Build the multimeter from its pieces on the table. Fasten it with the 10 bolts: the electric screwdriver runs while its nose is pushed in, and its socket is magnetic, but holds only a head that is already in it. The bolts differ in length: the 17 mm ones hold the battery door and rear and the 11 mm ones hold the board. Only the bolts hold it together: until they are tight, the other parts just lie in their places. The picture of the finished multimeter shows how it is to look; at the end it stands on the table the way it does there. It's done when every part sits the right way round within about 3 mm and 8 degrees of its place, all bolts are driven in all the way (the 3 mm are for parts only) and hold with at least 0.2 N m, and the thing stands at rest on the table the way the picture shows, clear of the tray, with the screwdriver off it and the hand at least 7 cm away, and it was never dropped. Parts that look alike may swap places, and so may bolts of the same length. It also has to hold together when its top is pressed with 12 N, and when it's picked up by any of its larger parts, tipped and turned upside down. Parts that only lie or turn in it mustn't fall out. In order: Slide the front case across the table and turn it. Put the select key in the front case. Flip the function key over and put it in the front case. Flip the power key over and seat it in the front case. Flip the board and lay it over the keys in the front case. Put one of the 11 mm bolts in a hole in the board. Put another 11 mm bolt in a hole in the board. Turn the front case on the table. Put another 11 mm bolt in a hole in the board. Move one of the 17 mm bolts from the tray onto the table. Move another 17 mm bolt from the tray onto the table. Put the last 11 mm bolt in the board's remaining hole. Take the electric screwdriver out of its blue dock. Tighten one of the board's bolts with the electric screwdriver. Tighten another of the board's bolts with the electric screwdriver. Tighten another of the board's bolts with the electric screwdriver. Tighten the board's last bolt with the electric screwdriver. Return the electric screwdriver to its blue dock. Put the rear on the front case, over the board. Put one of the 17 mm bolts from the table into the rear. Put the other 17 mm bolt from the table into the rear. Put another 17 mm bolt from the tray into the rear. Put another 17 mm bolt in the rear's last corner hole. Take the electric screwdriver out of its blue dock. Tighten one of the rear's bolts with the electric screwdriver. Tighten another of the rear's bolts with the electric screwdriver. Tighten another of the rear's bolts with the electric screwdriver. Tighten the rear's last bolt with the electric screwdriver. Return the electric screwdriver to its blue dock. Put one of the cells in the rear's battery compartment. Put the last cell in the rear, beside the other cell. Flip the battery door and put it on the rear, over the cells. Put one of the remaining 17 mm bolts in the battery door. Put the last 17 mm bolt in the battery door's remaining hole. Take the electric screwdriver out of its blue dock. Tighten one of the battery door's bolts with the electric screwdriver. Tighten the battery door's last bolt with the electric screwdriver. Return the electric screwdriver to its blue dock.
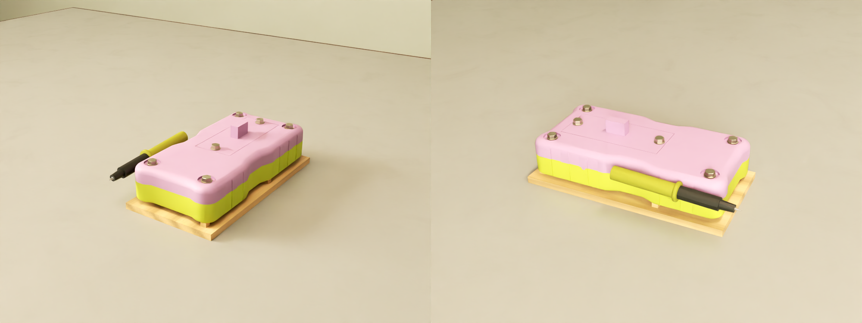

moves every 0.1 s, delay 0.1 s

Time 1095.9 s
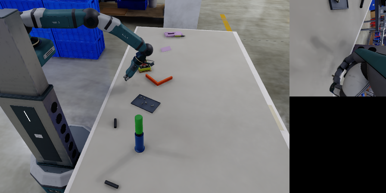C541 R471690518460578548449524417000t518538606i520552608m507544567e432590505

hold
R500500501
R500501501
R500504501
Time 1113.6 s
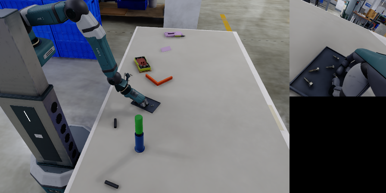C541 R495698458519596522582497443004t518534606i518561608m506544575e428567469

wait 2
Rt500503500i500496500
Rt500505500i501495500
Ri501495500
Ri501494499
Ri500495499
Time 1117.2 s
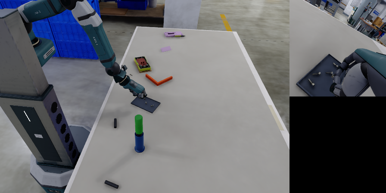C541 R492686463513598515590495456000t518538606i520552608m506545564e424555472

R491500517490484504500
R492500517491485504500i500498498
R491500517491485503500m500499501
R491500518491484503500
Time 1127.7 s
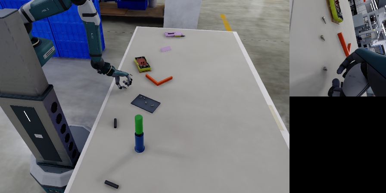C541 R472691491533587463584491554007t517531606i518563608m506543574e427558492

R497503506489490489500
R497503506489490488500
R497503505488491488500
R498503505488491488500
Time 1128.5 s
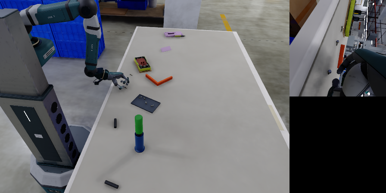C541 R471692495568555452562490578007t517531606i518563608m506543574e432575497

R499511503493496492500
R500510502496498496500
R500505501
R500501500
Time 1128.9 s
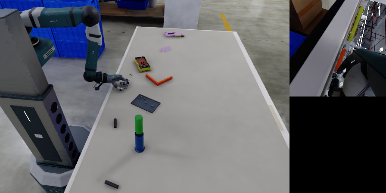C541 R471695496577542451557492582007t517531606i518563608m506543574e433585499

hold
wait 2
R500502500
R500504500
R500504500
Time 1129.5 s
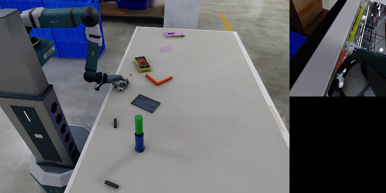C541 R471695497577541451556492582007t517531606i518563608m506543574e433585499

Rt501500501
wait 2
Rt502500501
hold
Rt502504501i501495500
hold
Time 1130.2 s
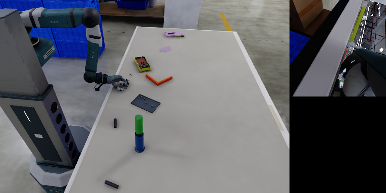C541 R471696496577541451556492582006t516532606i518563608m506543574e433586499

Ri501494499
Rt501503500i500494500
Ri500495500
Rt501499500i500499500
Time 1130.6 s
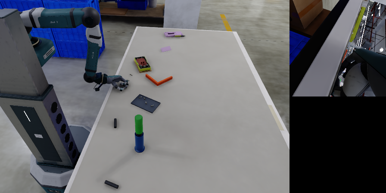C541 R471696496577541451556492582000t516535607i519556608m506543574e433586499

Rt502500498i501498498m500500499
Rt502502498i501497498m500500497
hold
Rt501504499i500496498m500500497
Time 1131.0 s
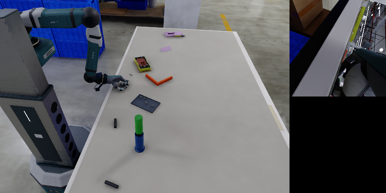C541 R471696497577541451556492582000t517535606i519555608m506543573e433586499

Rm500500497
Rm500500497
Ri501497499m500500497
Rm500500497
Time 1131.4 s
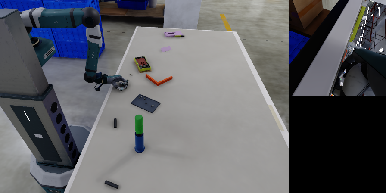C541 R471696497577541451556492582000t517537605i519554607m507543569e433586499

Rt501502499i501496499m500500497
Rm500500497
Rm500501498
hold
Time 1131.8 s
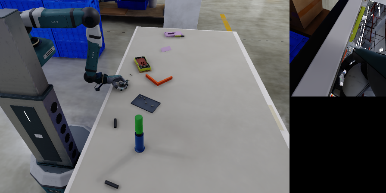C541 R472696497577541451556492582000t517537605i520553607m507544566e433586499

hold
hold
R499497500
R499489500
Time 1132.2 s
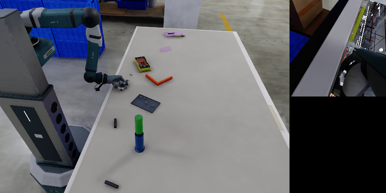C541 R472696497577541451556492582000t517537605i520553607m507544564e433586499

R500484500503501502500t500503499
R500485500508503505500
R500489499512505507500
R501493499514506509500m500500501
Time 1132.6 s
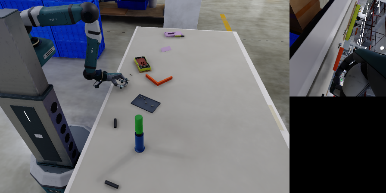C541 R471692497575545452557491581000t517537606i520552607m507544564e432579499

R501496499514507509500
R501496499514507509500
R500497499514508510500
R501497499514509510500
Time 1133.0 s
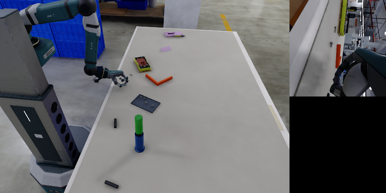C541 R471690497565562456566483573000t517537606i520552607m507544565e431570497

R501497499514509509500
R501496500514509509500
R500497500513509509500
R501497499513510509500
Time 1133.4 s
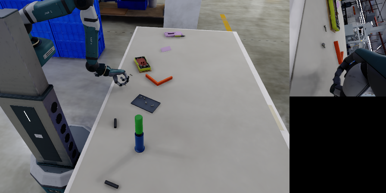C541 R471689497549580464578478558000t517537606i520552607m506544565e429563496

R501497499513510509500
R501497499513511509500
R501497499512511508500
R501498499512511508500
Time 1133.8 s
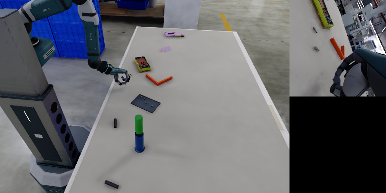C541 R470688497533591475588479542000t517537606i520552607m506544565e427557494

R501498498512512509500t501503499
R501498498511512509500
R501497499511512508500
R500498499511512508500
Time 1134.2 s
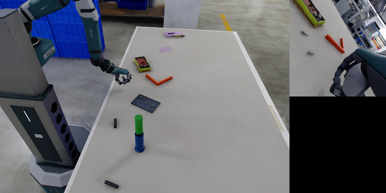C541 R470688496520597485595484525000t517537606i520552607m506544565e425552493

R501498499510512507500
R501498498508510506500
R500499499505507505500
hold
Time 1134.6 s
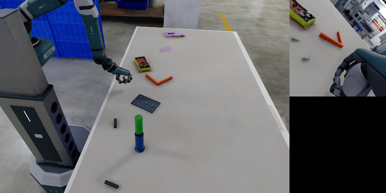C541 R470687497508600497599492507000t517537606i520552607m507544565e423550492

hold
hold
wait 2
R500498500t501502499i500498499
R500486501m500500501
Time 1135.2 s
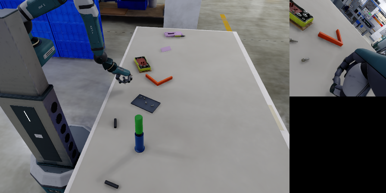C541 R470687497505600500600495503000t517537606i520552607m507544565e423549492

R501475505500499500500t501501500i500499500m500500502
R505478520500496499500m500499503
R510488536500492499500m500499503
R514496546500490499500t500501500m500500503
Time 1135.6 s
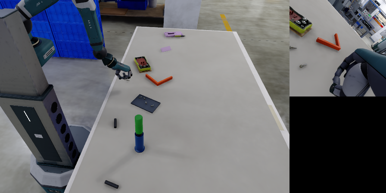C541 R471680500506600501600494505000t518537606i519552608m507544567e420543493

R515498549500490498500
R514499549501490498500i500499499m500500502
R513500549501491498500t500500499
R514500550501491498500
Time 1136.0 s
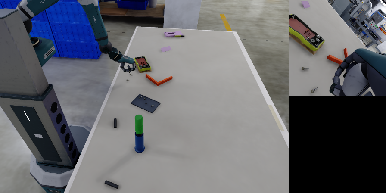C541 R477679519508600501598492519000t518537606i519553608m507544570e419544503

R513500550501491498500m500500501
R514500549501492498500t500501500
R514499549501492498500
R514500549501492499500
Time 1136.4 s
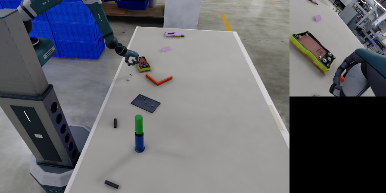C541 R482679536510599503595490530000t518536606i519552608m507543571e419548513

R514499549501493498500m500500501
R513499549501493498500
R512501546501494498500
R508510533501496499500
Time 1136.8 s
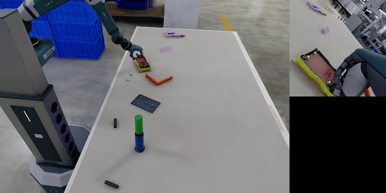C541 R490679558512599505590487541000t518537606i519552608m507543572e419554522

R504517519501498499500
R502514508
hold
hold
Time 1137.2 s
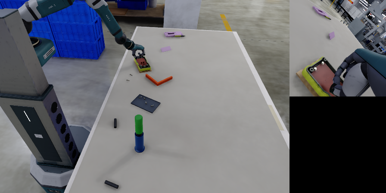C541 R492684568512599507588486545000t518537606i519552608m507543572e420561526

hold
hold
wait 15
R501500498
R509501493500501500500
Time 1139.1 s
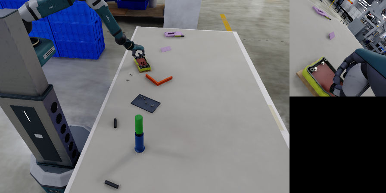C541 R492684568513599507588486545000t518537606i519552608m507543572e420561526

R517502487500503500500
R525503481500505500500
R527504479500505500500
R522507482500504500500
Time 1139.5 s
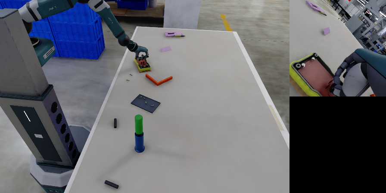C541 R498685563513599506590486541000t518537606i519552608m507543572e422564524

R514509488500503500500
R507506494
hold
hold
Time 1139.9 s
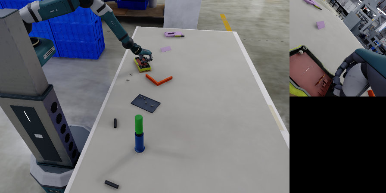C541 R505687558513599506592486537000t518537606i519552608m507543572e424568521

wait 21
R500501500
R500504500
R500507500
R500506500
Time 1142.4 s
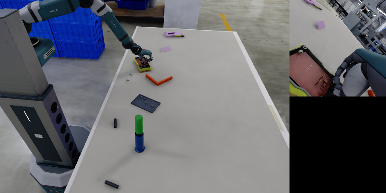C541 R505688558513599506592486537000t518537606i519552608m507543572e425569521

hold
hold
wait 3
R499500501
hold
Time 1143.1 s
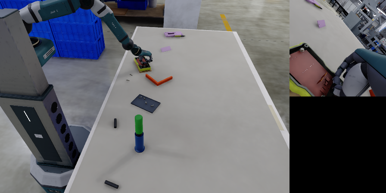C541 R505690558513599506592486537000t518537606i519552608m507543572e425570521

hold
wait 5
R501500500
hold
hold
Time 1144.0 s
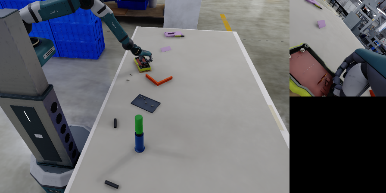C541 R505690558513599506592486537000t518537606i519552608m507543572e425570521

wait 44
R500501500
R500504500
R500504500
hold
hold
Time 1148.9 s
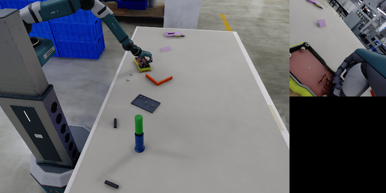C541 R505691558513599506592486537000t518537606i519552608m507543572e425572521

R499500499
hold
R500500500
hold
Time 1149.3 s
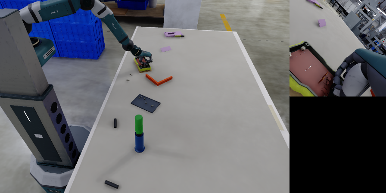C541 R505691558513599506592486537000t518537606i519552608m507544572e425571521

hold
R500501500
hold
hold
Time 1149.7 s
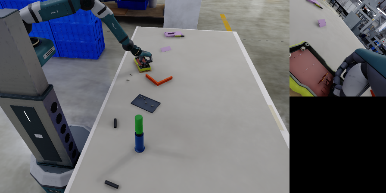C541 R505691558513599506592486537000t518537606i519552607m507544572e425572521

hold
hold
hold
hold
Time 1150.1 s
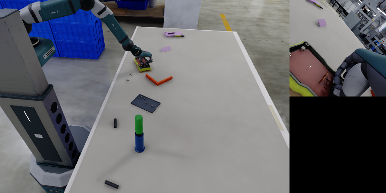C541 R505691558513599506592486537000t518537606i519552607m507544572e425572521

hold
Ri500501500
Ri499503500m500500501
Ri499505500m500500502
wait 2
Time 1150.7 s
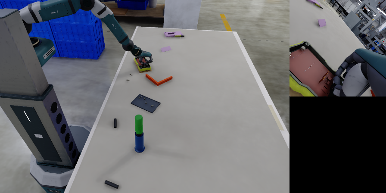C541 R505691558513599506592486537000t518537606i519555607m507543573e425572521

hold
hold
R499498500t500499500i500501500
R500494500
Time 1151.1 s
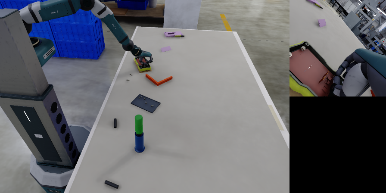C541 R505691558513599506592486537000t518537606i518557607m507544574e425572521

R500489500499500502500t500498500i500502500
R501486500498500505500
R502485501497500508500t500498500i500502500
R502486501496500508500
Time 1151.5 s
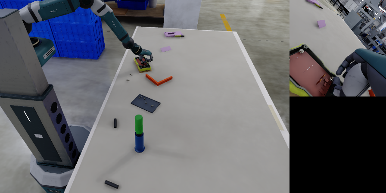C541 R505688558510599504592489537001t518536606i518559607m507544574e425569521

R501489501497500507500
R501493501498500504500
hold
hold
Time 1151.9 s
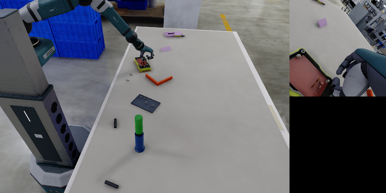C541 R505683558500600501593500537002t517534606i518560608m507544574e424566521

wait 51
R500496500
R500488500
R500483500
R499482500
